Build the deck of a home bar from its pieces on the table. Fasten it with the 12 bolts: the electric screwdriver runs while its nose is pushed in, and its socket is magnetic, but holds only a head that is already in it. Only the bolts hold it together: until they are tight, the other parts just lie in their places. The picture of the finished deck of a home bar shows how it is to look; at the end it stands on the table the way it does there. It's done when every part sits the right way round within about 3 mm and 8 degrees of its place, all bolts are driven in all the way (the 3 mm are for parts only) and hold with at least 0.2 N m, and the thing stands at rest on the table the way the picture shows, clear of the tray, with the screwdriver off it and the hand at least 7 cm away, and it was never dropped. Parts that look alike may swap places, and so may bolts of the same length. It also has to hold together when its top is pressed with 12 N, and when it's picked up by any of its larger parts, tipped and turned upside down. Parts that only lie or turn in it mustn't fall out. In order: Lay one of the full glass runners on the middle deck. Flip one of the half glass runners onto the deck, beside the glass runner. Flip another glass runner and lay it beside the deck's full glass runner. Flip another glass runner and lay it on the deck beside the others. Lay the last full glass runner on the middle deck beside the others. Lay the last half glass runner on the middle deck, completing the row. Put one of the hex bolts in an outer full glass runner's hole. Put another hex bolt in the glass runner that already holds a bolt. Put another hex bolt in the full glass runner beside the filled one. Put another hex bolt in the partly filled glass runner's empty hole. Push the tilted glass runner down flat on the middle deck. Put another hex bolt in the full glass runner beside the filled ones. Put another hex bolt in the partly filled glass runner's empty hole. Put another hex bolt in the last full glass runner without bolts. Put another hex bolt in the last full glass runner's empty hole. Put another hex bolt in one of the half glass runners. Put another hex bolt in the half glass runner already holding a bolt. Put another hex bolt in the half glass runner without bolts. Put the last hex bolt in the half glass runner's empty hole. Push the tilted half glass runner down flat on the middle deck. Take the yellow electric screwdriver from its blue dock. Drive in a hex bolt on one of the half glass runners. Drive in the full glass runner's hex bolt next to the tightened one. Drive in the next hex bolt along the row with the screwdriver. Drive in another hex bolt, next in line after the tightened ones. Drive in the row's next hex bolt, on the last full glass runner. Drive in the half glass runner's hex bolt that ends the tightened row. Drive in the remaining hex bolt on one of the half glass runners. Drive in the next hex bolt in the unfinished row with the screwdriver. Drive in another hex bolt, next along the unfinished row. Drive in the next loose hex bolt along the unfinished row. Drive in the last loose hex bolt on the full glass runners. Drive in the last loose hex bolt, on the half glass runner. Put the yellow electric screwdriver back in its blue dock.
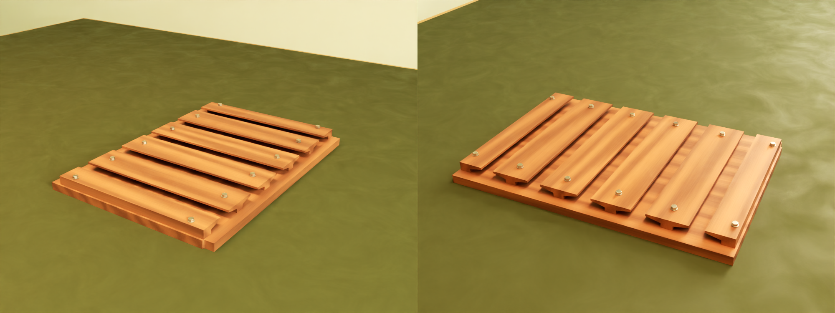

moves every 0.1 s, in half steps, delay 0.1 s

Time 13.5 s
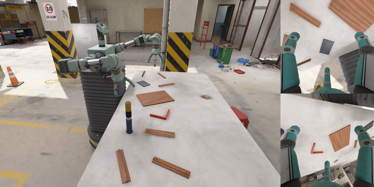C527 R470612493518591538547459578142t500418647i571541647m429541647e388565470 L540603618500600500486500401142t500582647i571459647m429459647e508553681

R553532568512480502500e591584483
R555522574508478502500e601570488
R557512576502476502500e608554494
R559504576498474502500e612536500 Le502502496
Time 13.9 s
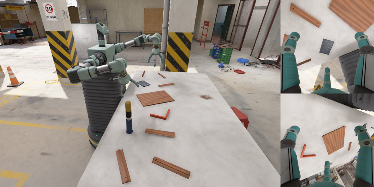C527 R478617503512589545539454580142t500418647i571541647m429541647e400578467 L540603618500600500486500401142t500582647i571459647m429459647e508553681

R557496576492474502500
R555488572488474502500e618504510
R555474570482474501500e620484515
R548472562478476501500e607466518
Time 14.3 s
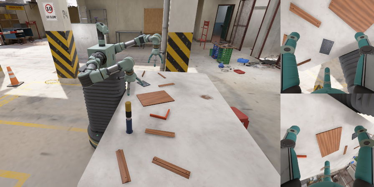C527 R486618514505590543528457586142t500418647i571541647m429541647e416583467 L540603618500600500486500401142t500582647i571459647m429459647e508553681

R542474554476480501500e597460522 Le498506494
R534472545474482501500
R531472535472486501500e579452525
R525468527470490501500
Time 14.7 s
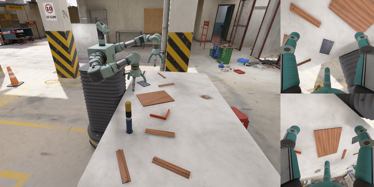C527 R493615521500595532519469593142t500418647i571541647m429541647e431578470 L540603619500600500486500401142t500582647i571459647m429459647e508552681

R523468519470492501500e559440526
R517470515472494499500
R516472511472496499500e541444526
R512472506474498499500
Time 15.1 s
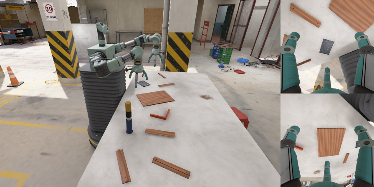C527 R496611524499598517515483597142t500418647i571541647m429541647e441570474 L540603619500600500486500401142t500582647i571459647m429459647e508553681

R510474504476500499500
R508476502480500499500e523458519
R506480500484500499500
R504484500486500499500
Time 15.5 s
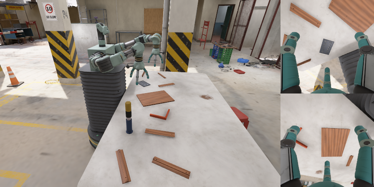C527 R498607524499600505514495599142t500418647i571541647m429541647e445563477 L540603618500600500486500401142t500582647i571459647m429459647e508553681

R502488500
hold
hold
R498496502498500498500
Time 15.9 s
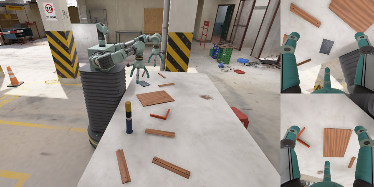C527 R499606523499600501514500599142t500418647i571541647m429541647e447559478 L540603618500600500486500401142t500582647i571459647m429459647e508553681

hold
hold
hold
hold
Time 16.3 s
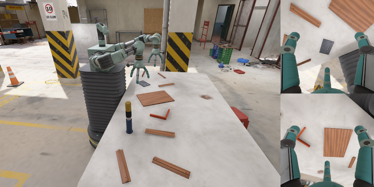C527 R499606523500600500514500599142t500418647i571541647m429541647e447559478 L540603618500600500486500401142t500582647i571459647m429459647e508553681

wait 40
B500502501
B501509503
B502521507
B503535512
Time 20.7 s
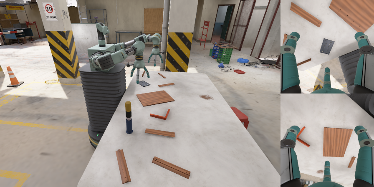C527 R500606525500600500514500599142t500418647i571541647m429541647e447559480 L540603620500600500486500401142t500582647i571459647m429459647e508553683

B504547517
B504556520
B505563522
B505567524
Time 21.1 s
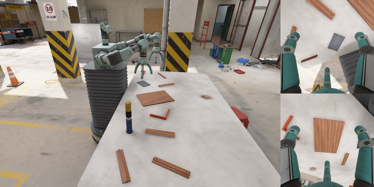C527 R509606550500600500509500600142t500418647i571541647m429541647e458559499 L544603648500600500491500400142t500582647i571459647m429459647e509553705

B505568524
B505567524
B505563523
B504556520
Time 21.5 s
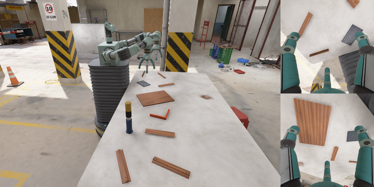C527 R518606584500600500502500600142t500418647i571541647m429541647e470559529 L547603683500600500498500400142t500582647i571459647m429459647e508553737

B503547517
B503536513
B502523509
B501510504
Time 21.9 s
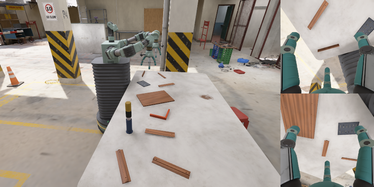C527 R523605609500600499497501600142t500418647i571541647m429541647e479559554 L547603709500600499503499400142t500582647i571459647m429459647e505553764

hold
hold
hold
hold
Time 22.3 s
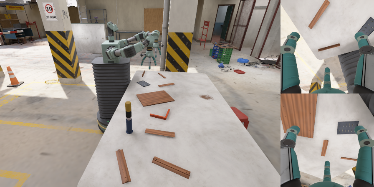C527 R523606607500600500497500600142t500418647i571541647m429541647e479559555 L547603708500600500503500400142t500582647i571459647m429459647e505553765

hold
hold
R498496502
hold
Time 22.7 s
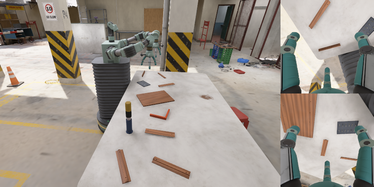C527 R523606608500600500497500600142t500418647i571541647m429541647e479559555 L548603709500600500503500400142t500582647i571459647m429459647e505553765

hold
hold
hold
hold
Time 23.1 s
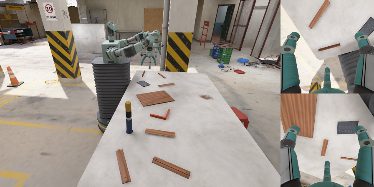C527 R523606608500600500497500600142t500418647i571541647m429541647e479559555 L547603709500600500503500400142t500582647i571459647m429459647e505553765

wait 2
R500500502t500502501i498499501m502499501
R508508506500498500500t500513504i483491505m517491505
R520518513500496500500t500524505i469482506m531482506
R537534523500492500500t500535504i454473502m546473502
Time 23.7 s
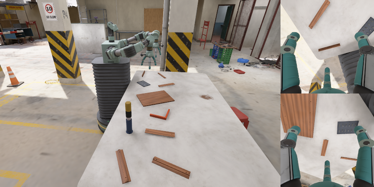C527 R524606608500600500497500600139t500422648i567539648m433539648e479559555 L547603709500600500503500400142t500582647i571459647m429459647e505553765

R555552532500490500500t500527500i464479497m536479497
R575568541500486500500t500525496i469482490m531482490
R586580547500484500500t500515495i482490490m518490490
R592584552500484500500t500503497i500500496m500500496
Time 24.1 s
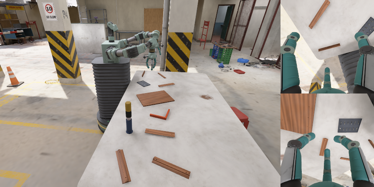C527 R531613612499600500492500600043t500459651i521512648m479512648e485562559 L547603709500600500503500400142t500582647i571459647m429459647e505553765

R594588554500482498500t500493499i518510502m482510502
R594586554500482498500t500489499i525515504m475515504
R594588554500482498500t500503499i511506502m489506502
R594588552500482498500t500498499i509505500m491505500
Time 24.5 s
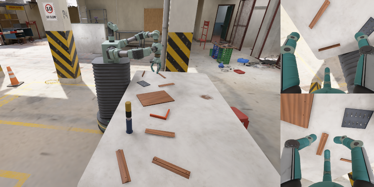C527 R546626619499600500483500599055t500459647i528516646m472516646e497568569 L548603709500600500503500400142t500582647i571459647m429459647e505553765

R594590552500482498500t500498500i505503500m495503500
R594592552500482498500t500495500
R592588550500484498500
R584580547500484498500
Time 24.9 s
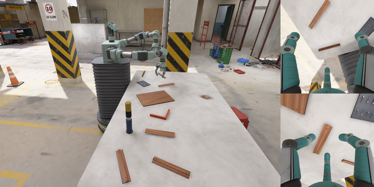C527 R560640627499600500474500597069t500457647i537521647m463521647e506576582 L548603709500600500503500400142t500582647i571459647m429459647e505553765

R573568541500488498500
R553550532500490498500
R535534521
hold
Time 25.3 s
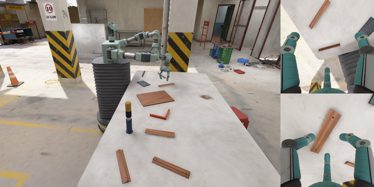C527 R573652634499600500467499594071t500456647i538522647m462522647e513583597 L548603709500600500503500400142t500582647i571459647m429459647e505553765

R506506506500498498500
hold
hold
hold
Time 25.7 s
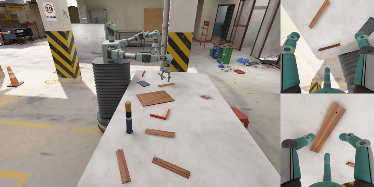C527 R575654635499600500466500594071t500456647i538522647m462522647e514585601 L547603709500600500503500400142t500582647i571459647m429459647e505553765

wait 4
R498502500
R498510500
R498524500
R498542500498500498500
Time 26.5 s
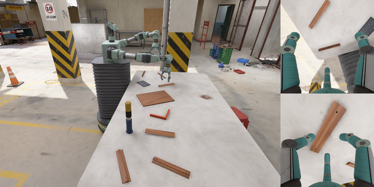C527 R575655635500600500465500594071t500456647i538522647m462522647e514585601 L547603709500600500503500400142t500582647i571459647m429459647e505553765

R500554498
R498558498
R500550496
R498540498
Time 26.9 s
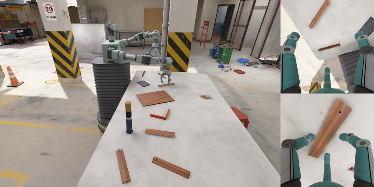C527 R576663635500600499465501594071t500456647i538522647m462522647e514589602 L548603709500600500503500400142t500582647i571459647m429459647e505553765

R498528498500498498500
R496520500
R498512500
hold
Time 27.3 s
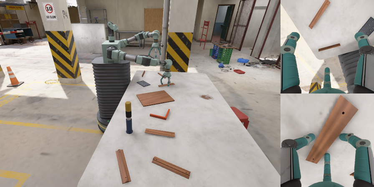C527 R576668634501600499465501594071t500456647i538522647m462522647e514593603 L547603709500600500503500400142t500582647i571459647m429459647e505553765

hold
hold
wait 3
Rt500509500i493496500m507496500
Rt500512500i490494500m510494500
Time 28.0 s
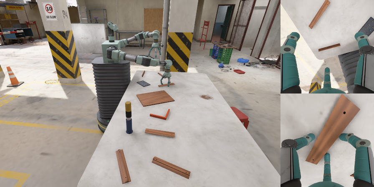C527 R576669634501600500465501594071t500456647i538522647m462522647e514594603 L547603709500600500503500400142t500582647i571459647m429459647e505553765

Rt500512500i489494500m511494500
Rt500501500i496498500m503498500
Rt500505498i498497498m502497498
Rt500506497i498496498m502496498
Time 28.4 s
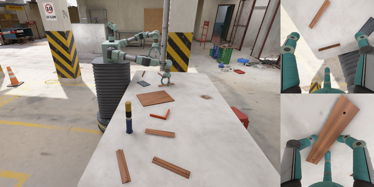C527 R576669634501600500465501594055t500463648i530519647m471519647e514594603 L547603709500600500503500400142t500582647i571459647m429459647e505553765

Rt500510497i496495498m504494498
Rt500509498i496494499
Rt500508499i497494499
Rm503494499
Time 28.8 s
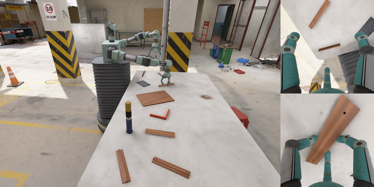C527 R576669634501600499465501594054t500464647i529518646m471518646e514594603 L548603709500600500503500400142t500582647i571459647m429459647e505553765

Rm502494499
hold
Ri498494499
R496496500
R496494500
R496490500i499494500m501494500
R496484500t500509498
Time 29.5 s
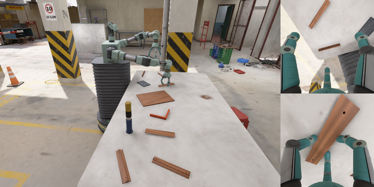C527 R576669634501600499465501594053t500463647i529518646m471518646e514594603 L547603709500600500503500400142t500582647i571459647m429459647e505553765

R496474500m501494499
R494460500
R494444500
R496428502
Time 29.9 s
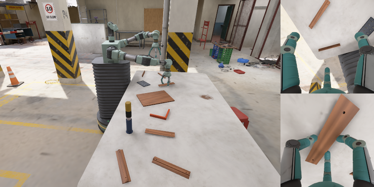C527 R576666634501600499465501594054t500463647i530518647m471517646e514592602 L548603709500600500503500400142t500582647i571459647m429459647e505553765

R496420502
R498420502
R498432502
R498448500
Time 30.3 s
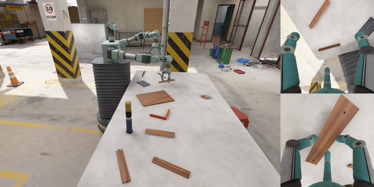C527 R576655635501600500465501594054t500463647i530518647m471517646e514585600 L547603709500600500503500400142t500582647i571459647m429459647e505553765

R498464500
hold
hold
hold
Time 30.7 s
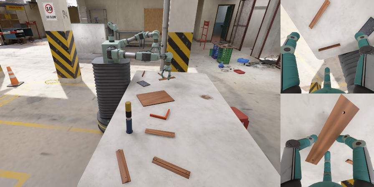C527 R576649635501600500465501594054t500463647i530518647m471517646e514581600 L547603709500600500503500400142t500582647i571459647m429459647e505553765

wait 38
R496496498500502500500
R494496494500506500500
R492498488500510500500
R491498480500514500500
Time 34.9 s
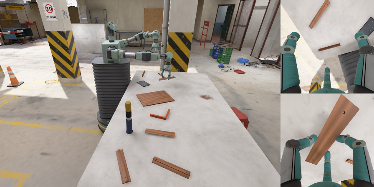C527 R576649634501600500465501594054t500463647i530518647m471517646e514581600 L547603709500600500503500400142t500582647i571459647m429459647e505553765

R489498472500520500500
R487500463500524500500
R486500455500530500500
R484500447500536500500
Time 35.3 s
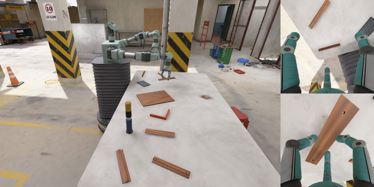C527 R575649631501600500474501597054t500463647i530518647m471517646e513581596 L547603709500600500503500400142t500582647i571459647m429459647e505553765

R480500437500542500500
R479500431500546500500
R477502425500552500500
R477502419500558502500
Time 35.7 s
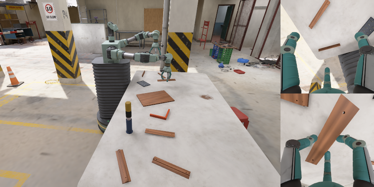C527 R573650622500600499494501600054t500463647i530518647m471517646e510582589 L547603709500600500503500400142t500582647i571459647m429459647e505553765

R477500415500562502500
R475498411500564502500
R475498409500564502500
R474500407500564500500
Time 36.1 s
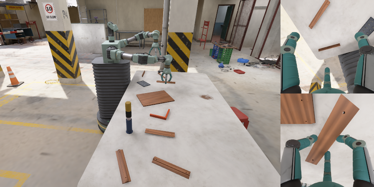C527 R569650609500600499525501597054t500463647i529518647m471517646e505583581 L547603709500600500503500400142t500582647i571459647m429459647e505553765

R476500407500564500500
R476502405498564500500
R478504405498562500500
R478506407498562502500
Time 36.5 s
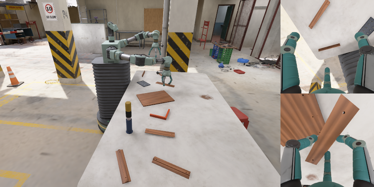C527 R566651595499600500555501583054t500463647i529518647m471517646e500584572 L547603709500600500503500400142t500582647i571459647m429459647e505553765

R477508415500560502500i498495499
R477512421500556500500
R479516429500550500500
R480518437500544500500
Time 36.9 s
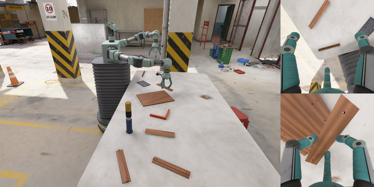C527 R563652581498600500579502562054t500463647i529518647m471517646e495585566 L547603709500600500503500400142t500582647i571459647m429459647e505553765

R482516445500540500500
R486516451500534500500
R488514459498528500500
R489514468498522500500
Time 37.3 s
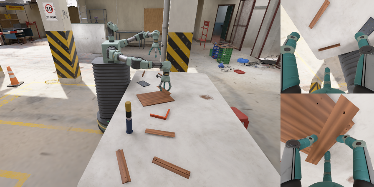C527 R560655572498600500591502542054t500463647i529518647m471517646e492587563 L547603709500600500503500400142t500582647i571459647m429459647e505553765

R489514476498518500500
R491514484500512500500
R494512492
R496510496
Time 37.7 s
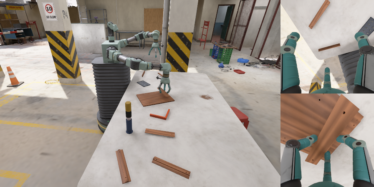C527 R559658567498600500595502532054t500463647i529518647m471517646e490589562 L547603709500600500503500400142t500582647i571459647m429459647e505553765

R498506500
hold
hold
hold
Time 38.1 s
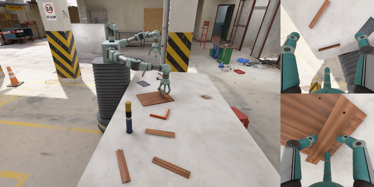C527 R559660567498600500595502531054t500463647i529518647m471517646e490590562 L548603709500600500503500400142t500582647i571459647m429459647e505553765

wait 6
R498500502
R498504500
R498512500
R498518500
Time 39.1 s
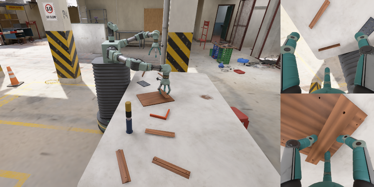C527 R559661567498600500595502532054t500463647i529518647m471517646e491590562 L547603709500600500503500400142t500582647i571459647m429459647e505553765

R498520502
R498520502
R498516502
R498510502
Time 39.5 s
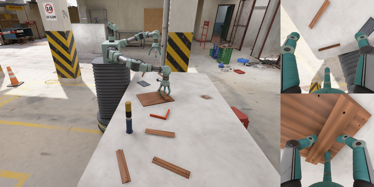C527 R559664566498600500595502532054t500463647i529518647m471517646e491592563 L548603709500600500503500400142t500582647i571459647m429459647e505553765

hold
hold
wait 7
R498498502
R498502504
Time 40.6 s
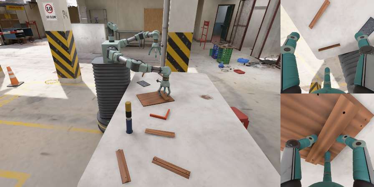C527 R559665566498600500595502532054t500463647i529518647m471517646e491593563 L547603709500600500503500400142t500582647i571459647m429459647e505553765

R498504504
R498504504
hold
R496500502
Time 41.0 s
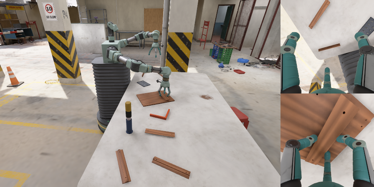C527 R560666567498600500595502532054t500463647i529518647m471517646e491593563 L547603709500600500503500400142t500582647i571459647m429459647e505553765

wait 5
R498498502
Rt500508498m501496500
Rt500503499i500498500m500498500
Rt500499500i501500500m499500500
Rt500498500i502501500m498501500
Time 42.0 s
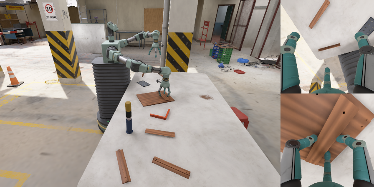C527 R559667567498600500595502532054t500463647i529518647m471517646e491594563 L547603709500600500503500400142t500582647i571459647m429459647e505553765

Ri503502500m498502500
hold
Rt500498500i504503500m497502500
Rt500497500i505503500m495503500
Rt500498500i505503501
